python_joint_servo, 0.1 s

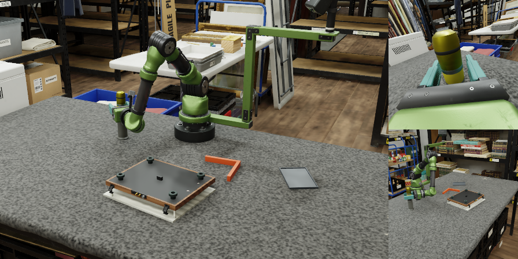R joints 1 44 -21 129 -93 97 -43, 143 -271 128, -64 -76 -1, -76 64 0, 60. Camera 1615 794 731, -84 -41 -36, -44 90 1
arm.servo_j([0.011, 0.765, -0.366, 2.258, -1.620, 1.685, -0.756])
arm.gripper.move(0.060)

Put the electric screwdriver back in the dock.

arm.servo_j([0.008, 0.766, -0.364, 2.257, -1.618, 1.688, -0.757])
